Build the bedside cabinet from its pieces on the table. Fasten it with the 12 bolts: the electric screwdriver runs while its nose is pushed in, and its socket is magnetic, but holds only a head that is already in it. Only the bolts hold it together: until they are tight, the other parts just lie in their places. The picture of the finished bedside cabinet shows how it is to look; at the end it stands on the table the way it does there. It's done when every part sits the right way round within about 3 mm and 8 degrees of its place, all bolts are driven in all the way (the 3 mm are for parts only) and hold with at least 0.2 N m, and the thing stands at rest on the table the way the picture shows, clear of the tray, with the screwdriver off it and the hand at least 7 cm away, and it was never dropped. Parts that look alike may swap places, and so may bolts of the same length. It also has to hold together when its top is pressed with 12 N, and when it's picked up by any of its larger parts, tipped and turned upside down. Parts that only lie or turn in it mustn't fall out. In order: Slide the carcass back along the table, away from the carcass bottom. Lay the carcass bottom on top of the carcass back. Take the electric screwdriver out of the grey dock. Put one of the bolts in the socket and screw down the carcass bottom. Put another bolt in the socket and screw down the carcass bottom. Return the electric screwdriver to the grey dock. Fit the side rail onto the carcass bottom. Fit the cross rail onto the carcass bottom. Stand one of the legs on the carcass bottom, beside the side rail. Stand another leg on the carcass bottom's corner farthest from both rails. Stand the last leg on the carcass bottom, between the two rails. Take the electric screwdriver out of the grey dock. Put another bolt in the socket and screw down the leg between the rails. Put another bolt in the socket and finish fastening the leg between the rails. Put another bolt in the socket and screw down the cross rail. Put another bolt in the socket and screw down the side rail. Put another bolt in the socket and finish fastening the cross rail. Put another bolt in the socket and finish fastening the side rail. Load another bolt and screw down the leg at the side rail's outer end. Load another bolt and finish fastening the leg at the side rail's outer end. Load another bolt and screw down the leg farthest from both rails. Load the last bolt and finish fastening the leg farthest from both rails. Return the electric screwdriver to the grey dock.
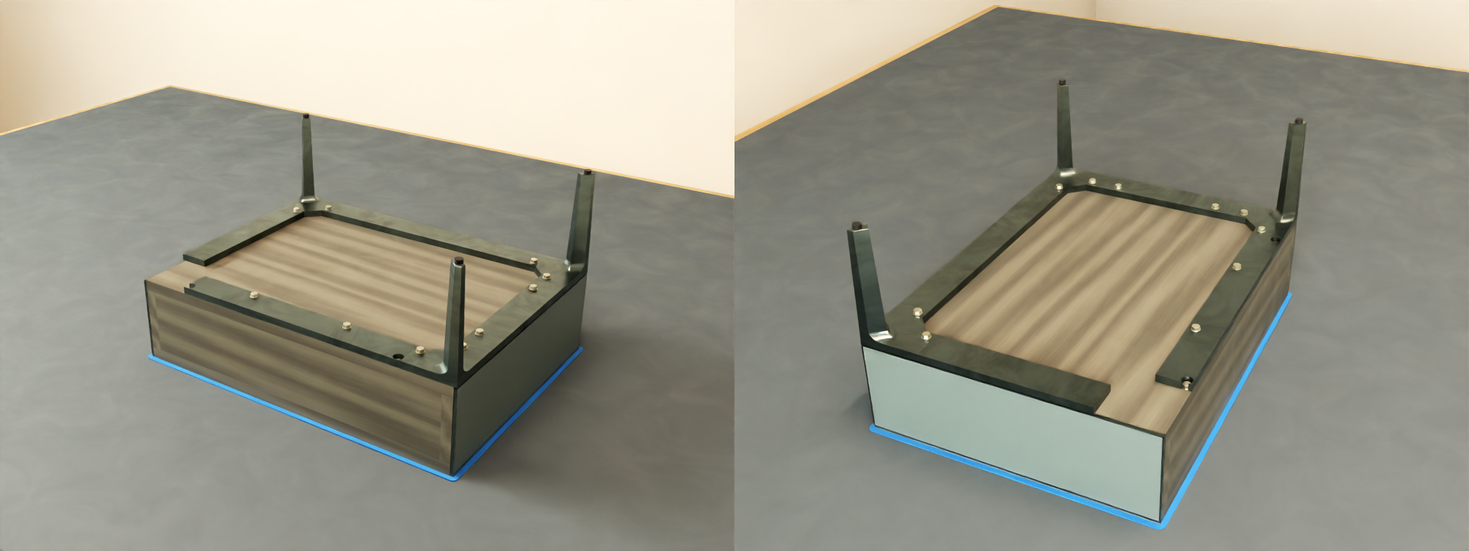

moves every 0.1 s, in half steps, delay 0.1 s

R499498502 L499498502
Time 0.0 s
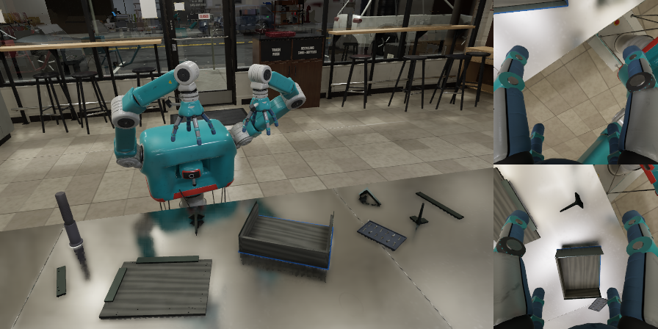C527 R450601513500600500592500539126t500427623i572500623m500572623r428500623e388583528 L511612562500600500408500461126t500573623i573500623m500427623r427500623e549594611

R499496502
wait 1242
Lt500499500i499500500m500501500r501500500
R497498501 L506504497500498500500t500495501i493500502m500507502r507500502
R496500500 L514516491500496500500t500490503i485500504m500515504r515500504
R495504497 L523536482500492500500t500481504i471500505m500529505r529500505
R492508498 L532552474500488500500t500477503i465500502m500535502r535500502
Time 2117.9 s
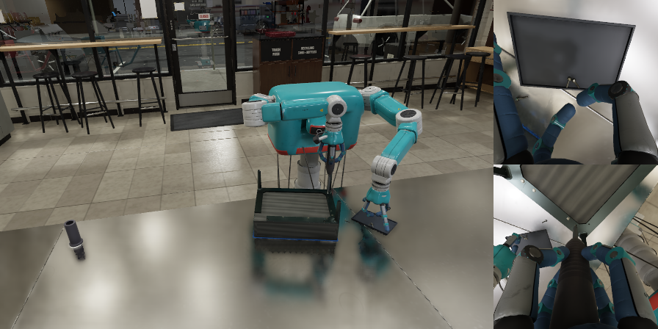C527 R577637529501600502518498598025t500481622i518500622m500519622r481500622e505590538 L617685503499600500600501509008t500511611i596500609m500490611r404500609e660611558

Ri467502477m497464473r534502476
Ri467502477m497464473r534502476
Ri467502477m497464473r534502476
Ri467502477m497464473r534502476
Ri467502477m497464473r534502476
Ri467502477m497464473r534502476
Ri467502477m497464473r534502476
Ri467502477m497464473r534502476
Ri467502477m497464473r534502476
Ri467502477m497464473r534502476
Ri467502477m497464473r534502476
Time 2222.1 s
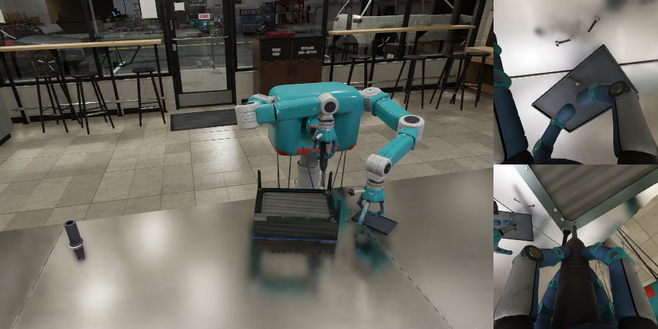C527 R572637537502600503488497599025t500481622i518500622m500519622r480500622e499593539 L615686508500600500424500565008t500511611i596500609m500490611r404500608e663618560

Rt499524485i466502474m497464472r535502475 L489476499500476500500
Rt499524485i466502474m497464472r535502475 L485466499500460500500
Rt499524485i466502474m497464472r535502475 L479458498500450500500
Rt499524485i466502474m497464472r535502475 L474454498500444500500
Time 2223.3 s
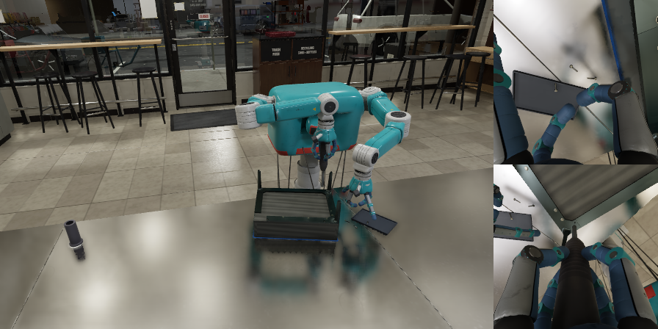C527 R572637537502600503488497599025t500481622i518500622m500519622r480500622e499593539 L600675504501600501405501470008t500511611i596500609m500490611r404500608e648612557

Rt499524486i466502474m496464472r535502475 L499554502
Rt499524486i466502475m496464473r535502475 L501536503
Rt499524486i467502475m496464473r535502475 L500516504
Rt499524486i467502475m496464473r535502475 L501504503
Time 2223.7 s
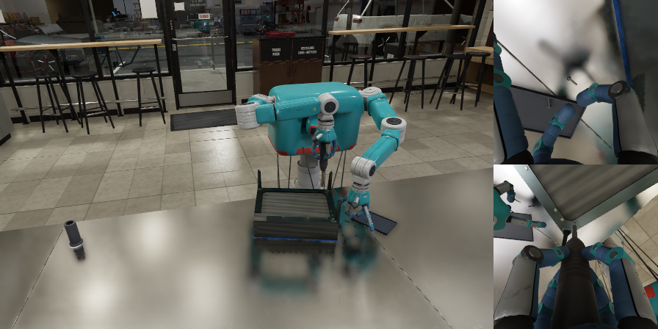C527 R572637537502600503488497599025t500481622i518500622m500519622r480500622e499593539 L599687504500600501405501469008t500511611i596500609m500490611r404500608e645620558

Rt499524486i467502475m496464473r535502475
Rt499524486i467502475m496464473r535502475
Rt499524486i467502475m496464473r535502475
Rt499524486i467502475m496464473r535502475
Rt499524486i467502475m496464473r535502475
Rt499524486i467502475m496464473r535502475
Rt499524486i467502475m496464473r535502475
Rt499524486i467502475m496464473r535502475
Rt499524486i467502475m496464473r535502475
Rt499524486i467502475m496464473r535502475
Rt499524486i467502475m496464473r535502475
Rt499524486i467502475m496464473r535502475
Rt499524486i467502475m496464473r535502475
Rt499524486i467502475m496464473r535502475
Rt499524486i467502475m496464473r535502475
Rt499524486i467502475m496464473r535502475
Rt499524486i467502475m496464473r535502475
Rt499524486i467502475m496464473r535502475
Rt499524486i467502475m496464473r535502475
Rt499524485i467502474m496464472r535502474
Rt499524485i467502474m496464472r535502474
Rt499524486i467502475m496464473r535502475
Rt499524485i467502475m496464472r535502474
Rt499524485i467502475m496464472r535502474
Rt499524485i467502475m496464472r535502474
Rt499524485i467502475m496464472r535502474
Rt499524485i467502475m496464472r535502474
Rt499524485i467502475m496464472r535502474
Rt499524485i467502475m496464472r535502474
Rt499524485i467502475m496464472r535502474
Rt499524485i467502475m496464472r535502474
Rt499524485i467502475m496464472r535502474
Rt499524485i467502475m496464472r535502474
Rt499524485i467502475m496464472r535502474
Rt499524485i467502475m496464472r535502474
Rt499524485i467502475m496464472r535502474
Rt499524485i467502475m496464472r535502474
Rt499524485i467502475m496464472r535502474
Rt499524485i467502475m496464472r535502474
Rt499524485i467502475m496464472r535502474
Rt499524485i467502475m496464472r535502474
Rt499524485i467502475m496464472r535502474
Rt499524485i467502475m496464472r535502474
Rt499524485i467502475m496464472r535502474
Rt499524485i467502475m496464472r535502474
Rt499524485i467502475m496464472r535502474
Rt499524485i467502475m496464472r535502474
Rt499524485i467502475m496464472r535502474
Rt499524485i467502475m496464472r535501474
Rt499524485i467502475m496464472r535501474
Rt499524485i467502475m496464472r535501474
Rt499524485i467501475m496464472r535501474
Rt499524485i467501475m496464472r535501474
Rt499524485i467501475m496464472r535501474
Rt499524485i467501475m496464472r535501474
Rt499524485i467501475m496464472r535501474
Rt499524485i467501475m496464472r535501474
Rt499524485i467501475m496464472r535501474
Rt499524485i467501475m496464472r535501474
Rt499524485i467501475m496464472r535501474
Rt499524485i467501476m496464472r535501474
Rt499524485i467501476m496464472r535501474
Rt499525485i467501476m496464472r535501474
Rt499525485i467501476m496464472r535501474
Rt499524485i467501476m496464472r535501474
Rt499524485i467501476m496464472r535501474
Rt499524485i467501476m496464472r535501474
Rt499525485i467501476m496464472r535501474
Rt499525485i467501476m496464472r536501474
Rt499525485i467501476m496464472r536501474
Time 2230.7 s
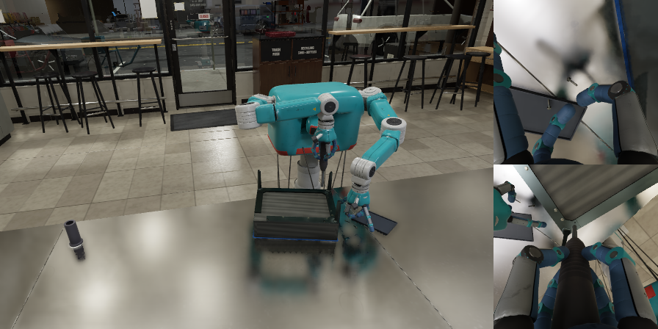C527 R572637537502600503488497599025t500481622i518500622m500519622r481500622e499593539 L599687504500600500405500469008t500511611i596500609m500490611r404500608e645620558

Rt499524485i467501476m496464472r536501474
Rt499524485i467501476m496464472r536501474
Rt499525485i467501476m496464472r536501474
Rt499525485i467501476m496464472r536501474
Rt499525485i467501476m496464472r536501474
Rt499525485i467501476m496464472r536501474
Rt499525485i467501476m496464472r536501474
Rt499525485i467501476m496464472r536501474
Rt499525485i467501476m496464472r536501474
Rt499525485i467501476m496464472r536501474
Rt499525485i467501476m496464472r536501474
Rt499525485i467501476m496464472r536501474
Rt499525485i467501476m496464472r536501474
Rt499525485i467501476m496464472r536501474
Rt499525485i467501476m496464472r536501474
Rt499525485i467501476m496464472r536501474
Rt499525485i467501476m496464472r536501474
Rt499525485i467501476m496464472r536501474
Rt499525485i467501476m496464472r536501474
Rt499525485i467501476m496464472r536501474
Rt499525485i467501476m496464472r536501474
Rt499525485i467501476m496464472r536501474
Rt499525485i467501476m496464472r536501473
Rt499525485i467501476m496464472r536501473
Rt499525485i467501476m496464472r536501473
Rt499525485i467501476m496464472r536501474
Rt499525485i467501476m496464472r536501474
Rt499525485i467501476m496464472r536501473
Rt499525485i467501476m496464472r536501473
Rt499525485i467501476m496464472r536501473
Rt499525485i467501476m496464472r536501473
Rt499525485i467501476m496464472r536501473
Rt499525485i467501476m496464472r536501473
Rt499525485i467501476m496464472r536501473
Rt499525485i467501476m496464472r536501473
Rt499525485i467501476m496464472r536501473
Rt499525485i467501476m496464472r536501473
Rt499525485i467501476m496464472r536501473
Rt499525485i467501476m496464472r536501473
Rt499525485i467501476m496464472r536501473
Rt499525485i467501476m496464472r536501473
Rt499525485i467501476m496464472r536501473
Rt499525485i467501476m496464472r536501473
Rt499525485i467501476m496464472r536501473
Rt499525485i467501476m496464472r536501473
Rt499525485i467501476m496464472r536501473
Rt499525485i467501476m496464472r536501473
Rt499525485i467501476m496464472r536501473
Rt499525485i467501476m496464472r536501473
Rt499525485i467501476m496464472r536501473
Rt499525485i467501476m496464472r536501473
Rt499525485i467501476m496464472r536501473
Rt499525485i467501476m496464472r536501473
Rt499525485i467501476m496464472r536501473
Rt499525485i468501476m496464472r536501473
Rt499525485i468501476m496464472r536501473
Rt499525485i468501477m496464472r536501473
Rt499525485i467501477m496464472r536501473
Rt499525485i467501477m496464472r536501473
Rt499525485i467501477m496464472r536501473
Rt499525485i467501476m496464472r536501473
Rt499525485i467501476m496464472r536501473
Rt499525485i467501476m496464472r536501473
Rt499525485i467501477m496464472r536501473
Rt499525485i467501477m496464472r536501473
Rt499525485i467501477m496464472r536501473
Rt499525485m496464472r536501473
Rt499525485m496464472r536501473
Rt499525485i467501477m496464472r536501473
Rt499525485i467501477m496464472r536501473
Rt499525485i467501477m496464472r536501473
Rt499525485i467501477m496464472r536501473
Rt499525485i467501477m496464472r536501473
Rt499525485i467501477m496464472r536501473
Rt499525485i467501477m496464472r536501473
Rt499525485i467501477m496464472r536501473
Rt499525485i467501477m496464472r536501473
Rt499525485i467501477m496464472r536501473
Rt499525485m496464472r536501473
Rt499525485m496464472
Rt499525485m496464472
Rt499525485m496464472
Rt499525485m496464472
Rt499525485m496464472
Rt499525485m496464472
Rt499525485m496464472
Rt499525485m496464472
Rt499525485m496464472
Rt499525485m496464472
Rt499525485m496464472
Rt499525485m496464472
Rt499525485m496464472
Rt499525485m496464472
Rt499525485m496464472
Rt499525485m496464472
Rt499525485m496464472
Rt499525485m496464472
Rt499525485m496464472
Rt499525485m496464472
Rt499525485m496464472
Rt499525485m496464472
Rt499525485m496464472
Rt499525485m496464472
Rt499525485m496464472
Rt499525485m496464472
Rt499525485m496464472
Rt499525485m496464472
Rt499525485m496464472
Rt499525485m496464472
Rt499525485m496464472
Rt499525485m496464472
Rt499525485m496464472
Rt499525485m496464472
Rt499525485m496464472
Rt499525485m496464472
Rt499525485m496464472
Rt499525485m496464472
Rt499525485m496464472
Rt499525485m496464472
Rt499525485m496464472
Rt499525485m496464472
Rt499525485m496464472
Rt499525485m496464472
Rt499525485m496464472
Rt499525485m496464472
Rt499525485m496464472
Rt499525485m496464472
Rt499525485m496464472
Rt499525485m496464472
Rt499525485m496464472
Rt499525485m496464472
Rt499525485m496464472
Rt499525485m496464472
Rt499525485m496464472
Rt499525485m496464472
Rt499525485m496464472
Rt499525485m496464472
Rt499525485m496464472
Rt499525485m496464472
Rt499525485m496464472
Rt499525485m496464472
Rt499525485m496464472
Rt499525485m496464472
Rt499525485m496464473
Rt499525485i468500477m496464473
Rt499525485m496464472
Rt499525485m496464472
Rt499525485m496464472
Rt499525485m496464473
Rt499525485m496464473
Rt499525485m496464472
Rt499525485m496464472
Rt499525485m496464472
Rt499525485m496464473
Rt499525485m496464473
Rt499525485m496464473
Rt499525485m496464472
Rt499525485m496464472
Rt499525485m496464473
Rt499525485m496464473
Rt499525485m496464473
Rt499525485m496464472
Rt499525484m496464472
Rt499525485m496464473
Rt499525485m496464473
Rt499525485m496464473
Rt499525484m496464472
Rt499525484m496464472
Rt499525484m496464472
Rt499525484m496464472
Rt499525484m496464472
Rt499525484m496464472
Rt499525484m496464472
Rt499525484m496464472
Rt499525484m496464472
Rt499525484m496464472
Rt499525484m496464472
Rt499525485m496464473
Rt499525485m496464473
Rt499525484m496464472
Rt499525484m496464472
Rt499525484m496464472
Rt499525484m496464472
Rt499525484m496464472
Rt499525485m496464473
Rt499525485m496464473
Rt499525484m496464472
Rt499525484m496464472
Rt499525484m496464472
Rt499525484m496464472
Rt499525485m496464473
Rt499525485m496464473
Rt499525484m496464472
Rt499525484m496464472
Rt499525484m496464472
Rt499525484m496464472
Rt499525485m496464473
Rt499525485m496464473
Rt499525484m496464472
Rt499525484m496464472
Rt499525484m496464472
Rt499525485m496464473
Rt499525485m496464473
Rt499525484m496464472
Rt499525484m496464472
Rt499525484m496464472
Rt499525485m496464473
Rt499525485m496464473
Rt499525484m496464472
Rt499525484m496464472
Rt499525484m496464472
Rt499525485m496464473
Rt499525485m496464473
Rt499525484m496464472
Rt499525484m496464472
Rt499525484m496464472
Rt499525485m496464473
Rt499525485m496464473
Rt499525484m496464472
Rt499525484m496464472
Rt499525484m496464472
Rt499525485m496464473
Rt499525485m496464473
Rt499525484m496464472
Rt499525484m496464472
Rt499525484i468499477m496464472
Rt499525485m496464473
Rt499525485m496464473
Rt499525484i468499477m496464472
Rt499525484i468499477m496464472
Rt499525484i468499477m496464472
Rt499525485m496464473
Rt499525485m496464473
Rt499525484i468499477m496464472r536499472
Rt499525484i468499477m496464472r536499472
Rt499525484i468499477m496464472
Rt499525485m496464473r536499473
Rt499525485m496464473r536499473
Rt499525485m496464473r536499473
Rt499525485m496464473r536499473
Rt499525485m496464473r536499473
Rt499525485m496464473r536499473
Rt499525485m496464473r536499473
Rt499525485m496464473r536499473
Rt499525485m496464473r536499473
Rt499525485m496464473r536499473
Rt499525485m496464473r536499473
Rt499525485i468499478m496464473r536499473
Rt499525485i468499478m496464473r536499473
Rt499525485m496464473r536499473
Rt499525485m496464473r536499473
Rt499525485m496464473r536499473
Rt499525485m496464473r536499473
Rt499525485m496464473r536499473
Rt499525485m496464473r536499473
Rt499525485i468499478m496464473r536499473
Rt499525485i468499478m496464473r536499473
Rt499525485i468499478m496464473r536499473
Rt499525485i468499478m496464473r536499473
Rt499525485i468499478m496464473r536499473
Rt499525485i468499478m496464473r536499473
Rt499525485i468499478m496464473r536499473
Rt499525485i468499478m496464473r536499473
Rt499525485i468499478m496464473r536499473
Rt499525485i468499478m496464473r536499473
Rt499525485i468499478m496464473r536499473
Rt499525485i468499478m496464473r536499473
Rt499525485i468499478m496464473r536499473
Rt499525485i468499478m496464473r536499473
Rt499525485i468499478m496464473r536499473
Rt499525485i468499478m496464473r536499473
Rt499525485i468499478m496464473r536499473
Rt499525485i468499478m496464473r536499473
Rt499525485i468499478m496464473r536499473
Rt499525485i468499478m496464473r536499473
Rt499525485i468499478m496464473r536499473
Rt499525485i468499478m496464473r536499473 L499500502
Rt499525485i468499478m496464473r536499473 L499504502
Rt499525485i468499478m496464473r536499473 L501512503
Rt499525485i468499478m496464473r536499473 L504520502498500499500
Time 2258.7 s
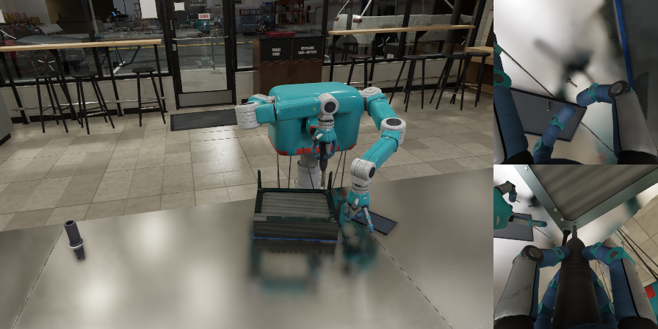C527 R572637537502600503488497599025t500481622i518500622m500519622r481500622e499593539 L599688504500600500405500469008t500511611i596500609m500490611r404500608e645621559

Rt499525485i468499478m496464473r536499473 L504528502
Rt499525485i468499478m496464473r536499473 L502534501
Rt499525485i468499478m496464473r536499473 L502534501
Rt499525485i468499478m496464473r536499473 L502524501
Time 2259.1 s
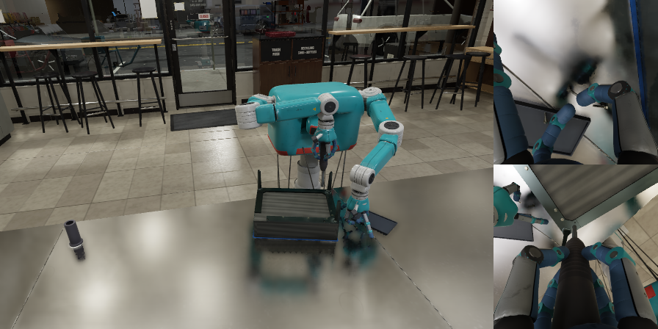C527 R572637537502600503488497599025t500481622i518500622m500519622r481500622e499593539 L600695504501600500405501469008t500511611i596500609m500490611r404500608e644624559

Rt499525485i468499478m496464473r536499473 L501514503
Rt499525485i468499478m496464473r536499473 L498508504
Rt499525485i468499478m496464473r536499473 L499504502
Rt499525485i468499478m496464473r536499473
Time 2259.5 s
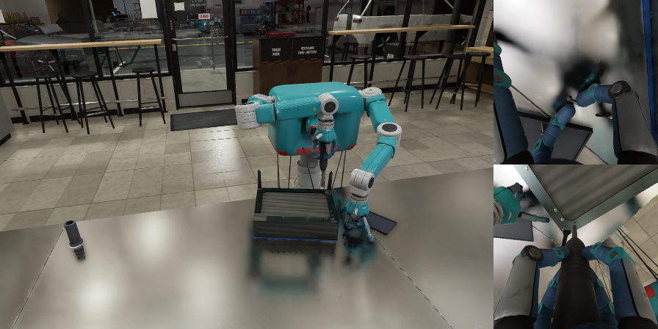C527 R572637537502600503488497599025t500481622i518500622m500519622r481500622e499593539 L600698504501600500405501469007t500510610i596500609m500490610r404500608e642626560

Rt499525485i468499478m496464473r536499473
Rt499525485i468499478m496464473r536499473
Rt499525485i468499478m496464473r536499473 L501502503m500500501
Rt499525485i468499478m496464473r536499473
Rt499525485i468499478m496464473r536499473
Rt499525485i468499478m496464473r536499473 Lt500501502m500499502
Rt499525485i468499478m496464473r536499473
Rt499525485i468499478m496464473r536499473
Rt499525485i468499478m496464473r536499473 Lt500502502
Rt499525484i468499477m496464472r536499473
Rt499525484i468499477m496464472r536499473 Lm500499502
Rt499525485i468499478m496464473r536499473
Rt499525485i468499478m496464473r536499473
Rt499525485i468499478m496464473r536499473 Lt500502502
Rt499525484i468499477m496464472r536499473 Lm500498502
Rt499525484i468499477m496464472r536499473
Rt499525485i468499478m496464473r536499473
Rt499525485i468499478m496464473r536499473
Rt499525484i468499477m496464472r536499473
Rt499525484i468499477m496464472r536499473 Lt500497502m500503502
Rt499525484i468499477m496464472r536499473 Lt500496501m500504501
Rt499525485i468499478m496464473r536499473 L501504503t500495500m500505500
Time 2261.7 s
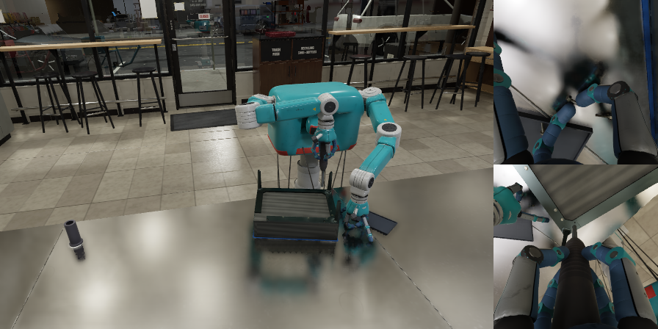C527 R572637537502600503488497599025t500481622i518500622m500519622r481500622e499593539 L600698504501600499405500469004t500509611i596500609m500491611r404500608e642626560

Rt499525485i468499478m496464473r536499473 Lt500495500m500505500
Rt499525484i468499477m496464472r536499473 Lt500499499m500503498
Rt499525484i468499477m496464472r536499473 Lt500498498i496500503m500505497r502500502
Rt499525484i468499477m496464472r536499473 Li495500504m500505496r503500503
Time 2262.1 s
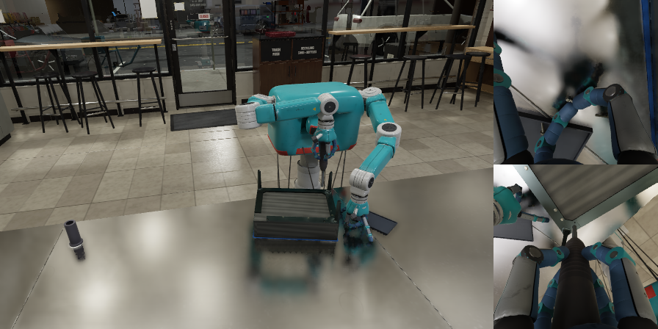C527 R572637537502600503488497599025t500481622i518500622m500519622r481500622e499593539 L600698504501600499405501469000t500505610i595500609m500494610r404500608e642626560

Rt499525485i468499478m496464473r536499473 L501498503i495500504r504500503
Rt499525485i468499478m496464473r536499473 L501494503i495500504m500504498r505500504
Rt499525484i468499477m496464472r536499473 L502488501i495500504r505500504
Rt499525484i468499477m496464472r536499473 L501482503t500497498i495500504m500505497r505500504
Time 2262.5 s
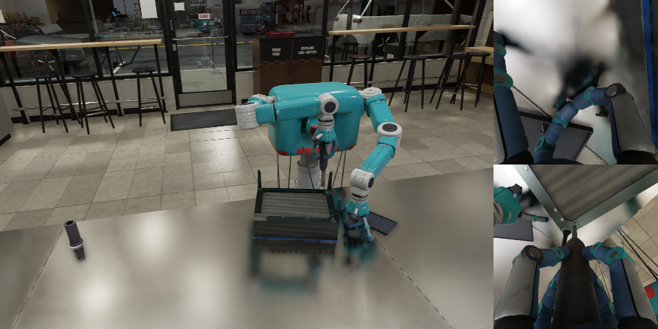C527 R572637537502600503487497599025t500481622i518500622m500519622r481500622e499593539 L600698504501600500405501469000t500506610i591500612m500495610r408500612e643626560

Rt499525484i468499477m496464472r536499473 L501478503t500496498i494500504m500506496r505500504
Rt499525484i468499477m496464472r536499473 L501476503t500496497i494500504r506500504
Rt499525484i468499477m496464472r536499473 L499474502i494500504r506500504
Rt499525484i468499477m496464472r536499473 L499476502t500496497i494500503m500507495r506500503
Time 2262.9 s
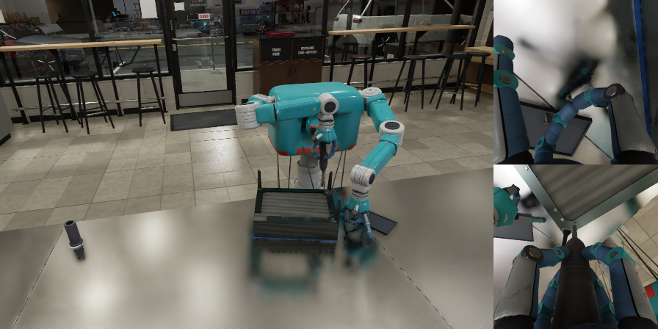C527 R572637537502600503488497599025t500481622i518500622m500519622r481500622e499593539 L600693504501600500405501469000t500505610i584500618m500495611r415500617e645623559

Rt499525484i468499477m496464472r536499473 L499484502i495500503r506500503
Rt499525484i468499477m496464472r536499473 Lr506500503
Rt499525484i468499477m496464472r536499473 Li496500502r505500503
Rt499525484i468499477m496464472r536499473 Li498500501r504500502
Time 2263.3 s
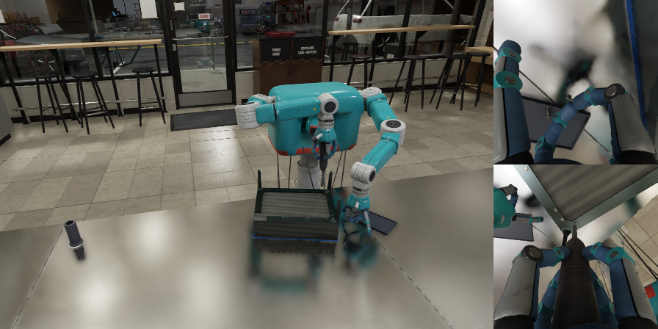C527 R572637537502600503488497599025t500481622i518500622m500519622r481500622e499593539 L600691504501600500405501469000t500505610i579500621m500495611r421500620e645622559

Rt499525484i468499477m496464472r536499473 Lr503500502
Rt499525484i468499477m496464472r536499473 Li498500500
Rt499525484i468499477m496464472r536499473
Rt499525484i468499477m496464472r536499473 Li498500501
Rt499525484i468499477m496464472r536499473
Rt499525484i468499477m496464472r536499473
Rt499525484i468499477m496464472r536499473
Rt499525484i468499477m496464472r536499473
Rt499525484i468499477m496464472r536499473
Rt499525484i468499477m496464472r536499473
Rt499525484i468499477m496464472r536499473
Rt499525484i468498477m496464472r536499473
Rt499525484i468498477m496464472r536499473
Rt499525484i468498477m496464472r536499473
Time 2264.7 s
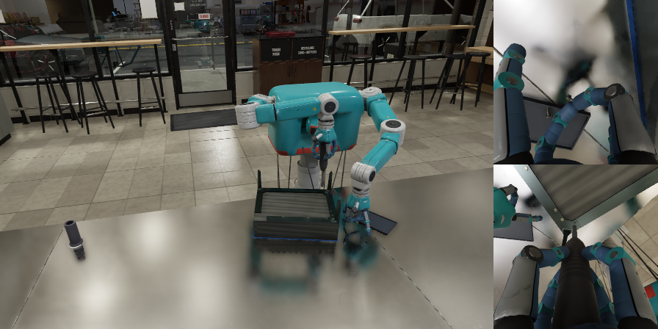C527 R572637537502600503488497599025t500481622i518500622m500519622r481500622e499593539 L600691504501600500405501469000t500505610i575500622m500495611r424500622e645622559

Rt499525484i468498477m496464472r536499473
Rt499525484i468498477m496464472r536499473
Rt499525484i468498477m496464472r536499473
Rt499525484i468498477m496464472r536499473
Rt499525484i468498477m496464472r536499473
Rt499525484i468498477m496464472r536499473
Rt499525484i468498477m496464472r536499473
Rt499525484i468498477m496464472r536499473
Rt499525484i468498477m496464472r536499473
Rt499525484i468498477m497464472r536499473
Rt499525484i468498477m497464472r536499473
Rt499525484i468498477m497464472r536499473
Rt499525484i468498477m497464472r536499473
Rt499525484i468498477m497464472r536498473
Rt499525484i468498477m497464472r536498473
Rt499525484i468498477m497464472r536498473
Rt499525484i468498477m497464472r536498473
Rt499525484i468498477m497464472r536498473
Rt499525484i468498477m497464472r536498473
Rt499525484i468498477m497464472r536498473
Rt499525484i468498477m497464472r536498473
Rt499525484i468498477m497464472r536498473
Rt499525484i468498477m497464472r536498473
Rt499525484i468498477m497464472r536498473
Rt499525484i468498477m497464472r536498473
Rt499525484i468498477m497464472r536498473
Rt499525484i468498477m497464472r536498473
Rt499525484i468498477m497464472r536498473
Rt499525484i468498477m497464472r536498473
Rt499525484i468498477m497464472r536498473
Rt499525484i468498477m497464472r536498473
Rt499525484i468498477m497464472r536498473
Rt499525484i468498477m497464472r536498473
Rt499525484i468498477m497464472r536498473
Rt499525484i468498477m497464472r536498473
Rt499525484i468498477m497464472r536498473
Rt499525484i468498477m497464472r536498473
Rt499525484i468498477m497464472r536498473
Rt499525484i468498477m497464472r536498473
Rt499525484i468498477m497464472r536498473
Rt499525484i468498477m497464472r536498473
Rt499525484i468498477m497464472r536498473
Rt499525484i468498477m497464472r536498473
Rt499525484i468498477m497464472r536498473
Rt499525484i468498477m497464472r536498473
Rt499525484i468498477m497464472r536498473
Rt499525484i468498477m497464472r536498473
Rt499525484i468498477m497464472r536498473
Rt499525484i468498477m497464472r536498473
Rt499525484i468498477m497464472r536498473
Rt499525484i468498477m497464472r536498473
Rt499525484i468498477m497464472r536498473
Rt499525484i468498477m497464472r536498473
Rt499525484i468498477m497464472r536498473
Rt499525484i468498477m497464472r536498473
Rt499525484i468498477m497464472r536498473
Rt499525484i468498477m497464472r536498473
Rt499525484i468498477m497464472r536498473
Rt499525484i468498477m497464472r536498473
Rt499525484i468498477m497464472r536498473
Rt499525484i468498477m497464472r536498473
Rt499525484i468498477m497464472r536498473
Rt499525484i468498477m497464472r536498473
Rt499525484i468498477m497464472r536498473
Rt499525484i468498477m497464472r536498473
Rt499525484i468498477m497464472r536498473
Rt499525484i468498477m497464472r536498473
Rt499525484i468498477m497464472r536498473
Rt499525484i468498477m497464472r536498473
Rt499525484i468498477m497464472r536498473
Rt499525484i468498477m497464472r536498473
Rt499525484i468498477m497464472r536498473
Rt499525484i468498477m497464472r536498473
Rt499525484i468498477m497464472r536498473
Rt499525484i468498477m497464472r536498473 L501492503
Rt499525484i468498477m497464472r536498473 L499480502
Rt499525484i468498477m497464472r536498473 L500462500
Rt499525484i468498477m497464472r536498473 L502438501
Rt499525484i468498477m497464472r536498473 L503420504499502502500
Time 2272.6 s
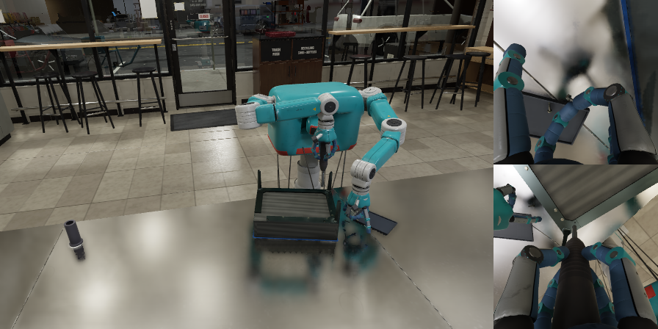C527 R572637537502600503488497599025t500481622i518500622m500519622r481500622e499593539 L601686504501600500405501469000t500505610i575500622m500495611r424500622e647618558

Rt499525484i468498477m497464472r536498473 L503420504498506504500
Rt499525484i468498477m497464472r536498473 L503434506497512505500
Rt499525484i468498477m497464472r536498473 L505456512493518510500
Rt499525484i468498477m497464472r536498473 L507474513491524513500
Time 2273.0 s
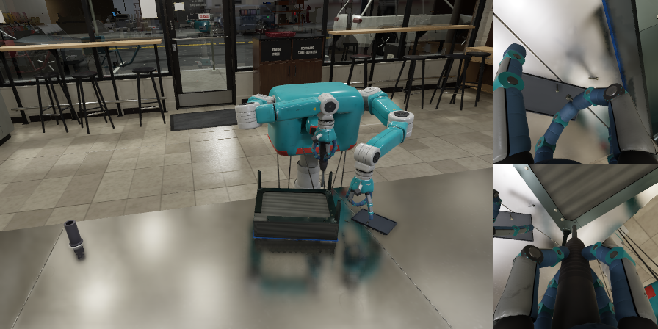C527 R572637537502600503488497599025t500481622i518500622m500519622r481500622e499593539 L601671505497600497403497475000t500505610i575500622m500495611r424500622e655610558

Rt499525484i468498477m497464472r536498473 L509488514490528515500
Rt499525484i468498477m497464472r536498473 L507492513490530515500
Rt499525484i468498477m497464472r536498473 L507494513491530518500
Rt499525484i468498477m497464472r536498473 L507494513491530518500
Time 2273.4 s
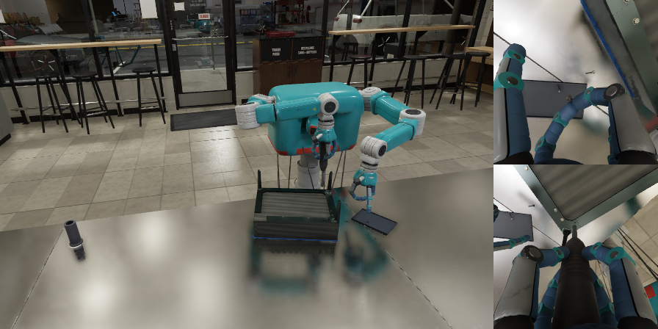C527 R572637537502600503488497599025t500481622i518500622m500519622r481500622e499593539 L602669507487599492401486494000t500505610i575500622m500495611r424500622e664611559

Rt499525484i468498477m497464472r536498473 L507494513489530517500
Rt499525484i468498477m497464472r536498473 L507494513489532517500
Rt499525484i468498477m497464472r536498473 L507494513489532517500
Rt499525484i468498477m497464472r536498473 L509494514489530517500
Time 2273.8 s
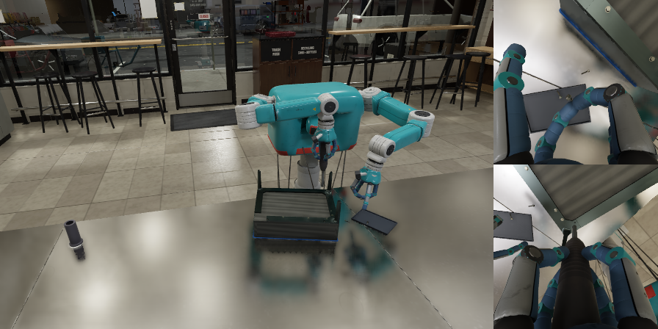C527 R572637537502600503488497599025t500481622i518500622m500519622r481500622e499593539 L604668509470595489406473522000t500505610i575500622m500495611r424500622e676615563

Rt499525484i468498477m497464472r536498473 L509494514489530517500
Rt499525484i468498477m497464472r536498473 L509496514490530515500
Rt499525484i468498477m497464472r536498473 L509494514487528516500
Rt499525484i468498477m497464472r536498473 L510494512485528515500
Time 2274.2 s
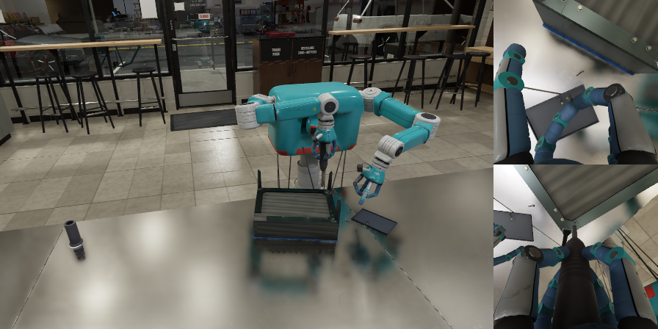C527 R572637537502600503488497599025t500481622i518500622m500519622r481500622e499593539 L605667512458590489416466543000t500505610i575500622m500495611r424500622e682618565

Rt499525484i468498477m497464472r536498473 L509494514483528516500
Rt499525484i468498477m497464472r536498473 L507494513481526515500
Rt499525484i468498477m497464472r536498473 L510494512477522513500
R499492502t499525484i468498477m497464472r536498473 L507494513477522515500
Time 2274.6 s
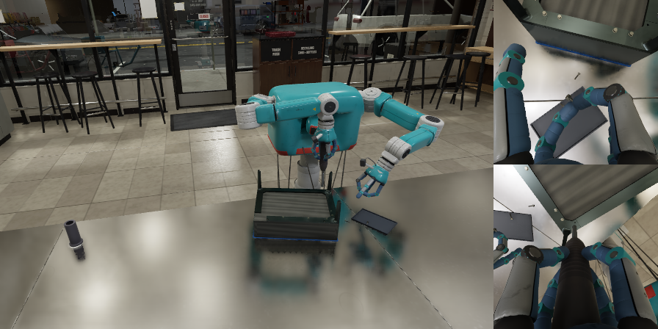C527 R572637537502600503488497599025t500481622i518500622m500519622r481500622e499593539 L607667514445583488432464563000t500505610i575500622m500495611r424500622e688623570

R501482503t499525484i468498477m497464472r536498473 L507496513476522517500
R501466503t499525484i468498477m497464472r536498473 L507496513475522514500
R500442504t499525484i468498477m497464472r536498473e503466506 L506496514475522514500
R499422502t499525484i468498477m497464472r536498473 L506494514477522515500
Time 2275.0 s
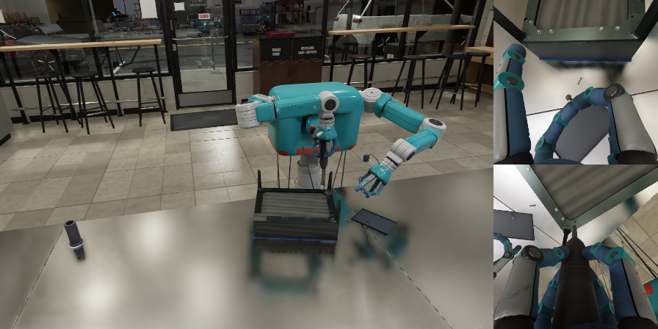C527 R572632537502600503487497599025t500481622i518500622m500519622r481500622e499589540 L608666517433572483449472582000t500505610i575500622m500495611r424500622e696629577

R500416496501502498500t499525484i468498477m497464472r536498473 L509494514477522515500
R501426489505506496500t499525484i468498477m497464472r536498473 L509494514475524514500
R508450477509514491500t499525484i468498477m497464472r536498473 L507494513474524516500
R515474467511520488500t499525484i468498477m497464472r536498473 L507494513477522515500
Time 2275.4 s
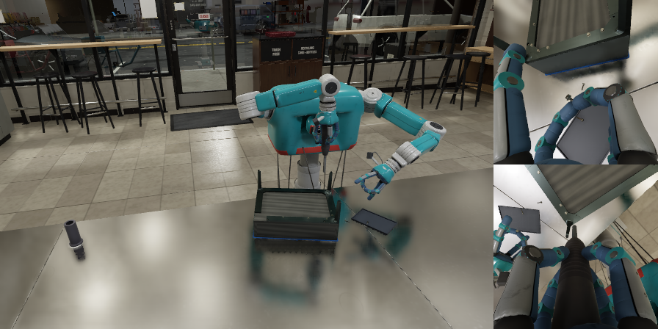C527 R573616535505600505491495599025t500481622i518500622m500519622r481500622e501583541 L610665519423561483467484593000t500505610i575500622m500495611r424500622e699636583

R519486463515524485500t499525484i468498477m497464472r536498473 L508496511477520513500
R520492461515524483500t499525484i468498477m497464472r536498473e505510496 L509496509480518512500
R519502460517524484500t499525484i468498477m497465472r535498473 L505496507485514508500
R518510462518524487500t499525484i468498477m497465472r535498473 L502498505491508504500
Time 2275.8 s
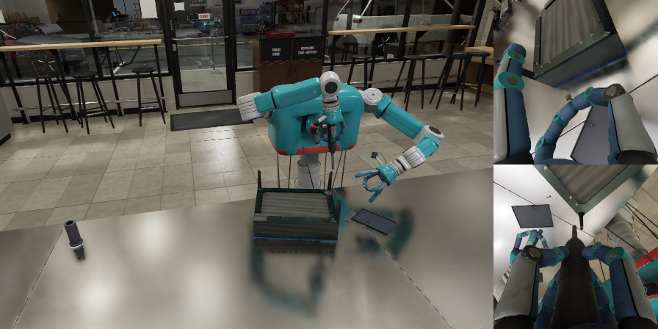C527 R577614526518597515507484598025t500481622i518500622m500519622r481500622e502586540 L611664521415551486482497598000t500505610i575500622m500495611r424500622e700641587

R516516461520524488500t499525484i468498477m497465472r535498473 L501498503
R516518461522524489500t499525484i468498477m497465472r535498473
R515518463522522489500t499525484i467498477m497465472r535498473
R517518464520522488500t499525484i467498477m497465472r535498473
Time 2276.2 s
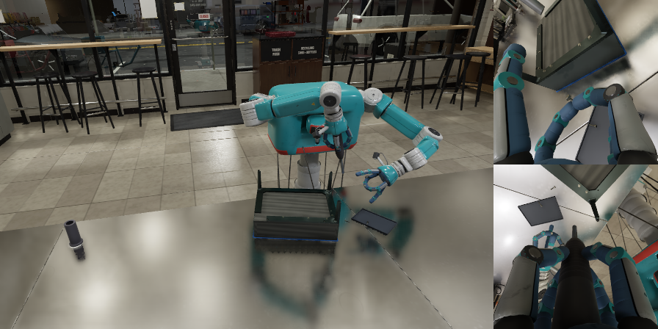C527 R581619518530592526523467591025t500481622i518500622m500519622r481500622e505592538 L612664521414550487484500599000t500505610i575500622m500495611r424500622e700642587

R518518462521524486500t499525484i467498477m497465473r535498473 Lt500498499i502500499m500505496r498500499
R519516463520524488500t499525484i467498477m497465473r535498473 Li505500498r496500498
R518514466519520490500t499525484i467498477m497465473r535498473 Li506500497r495500497
R514512473516516490500i467498477m497465473r535498473 Li505500497r495500497
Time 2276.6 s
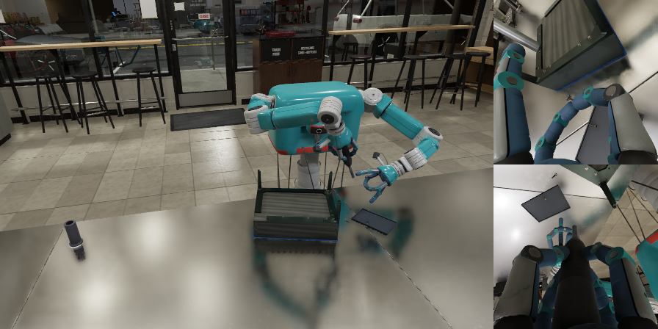C527 R586624509543584534534450580025t500481622i518500622m500519622r481500622e510598537 L612664521414550487484500599000t500505610i578500621m500495611r422500621e700642587

R509508482511512492500i467498477m497465473r535498473 Li503500498r496500498
R505502491506508497500i467497477m497465473r535498473
R501498498503504499500i467497477m497465473r535498473 Lr498500499
Ri467497477m497465473r535498473 Li501500499
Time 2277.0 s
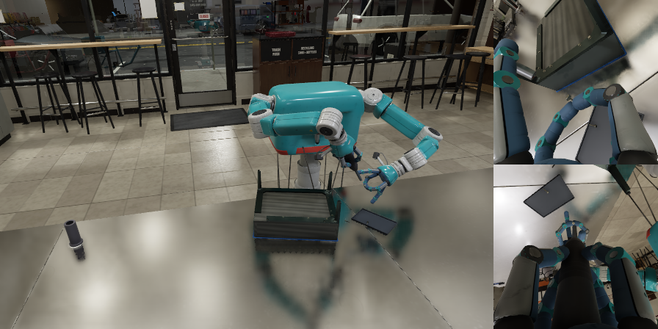C527 R588626505549579537538443573025t500481622i518500622m500519622r481500622e512600537 L612664521414550487484500599000t500505610i582500619m500495611r418500619e700642587

R499494502i467497477m497465473r535498473
Ri467497477m497465473r535498473
Rt499526484i467497477m497465473r535498473
Rt499526484i467497477m497465473r535498473
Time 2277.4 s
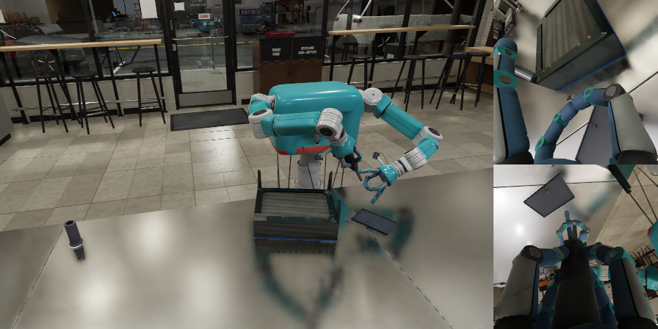C527 R588626505550579536538443573025t500481622i518500622m500519622r481500622e512600537 L612664521414550487484500599000t500505610i583500618m500495611r417500618e700642587

Ri467497477m497465473r535498473
Rt499525484i467497477m497465473r535498473
Rt499525484i467497477m497465473r535498473
Rt499526484i467497477m497465473r535498473
Rt499526484i467497477m497465473r535498473
Rt499526484i467497477m497465473r535498473
Rt499525484i467497477m497465473r535498473
Rt499525484i467497477m497465473r535498473
Rt499526484i467497477m497465473r535498473
Rt499526484i467497477m497465473r535498473
Rt499526484i467497477m497465473r535498473
Ri467497477m497465473r535498473
Ri467497477m497465473r535498473
Ri467497477m497465473r535498473
Ri467497477m497465473r535497473
Ri467497477m497465473r535497473
Ri467497477m497465473r535497473
Ri467497477m497465473r535497473
Ri467497477m497465473r535497473
Ri467497477m497465473r535497473
Ri467497477m497465473r535497473
Ri467497477m497465473r535497473
Ri467497477m497465473r535497473
Ri467497477m497465473r535497473
Ri467497477m497465473r535497473
Ri467497477m497465473r535497473
Ri467497477m497465473r535497473
Ri467497477m497465473r535497473
Ri467497477m497465473r535497473
Ri467497477m497465473r535497474
Ri467497477m497465473r535497474
Ri467497477m497465473r535497473
Ri467497477m497465473r535497473
Ri467497477m497465473r535497474
Ri467497477m497465473r535497474
Ri467497477m497465473r535497474
Ri467497477m497465473r535497473
Ri467497477m497465473r535497473
Ri467497477m497465473r535497474
Ri467497477m497465473r535497474
Ri467497477m497465473r535497474
Ri467497477m497465473r535497474
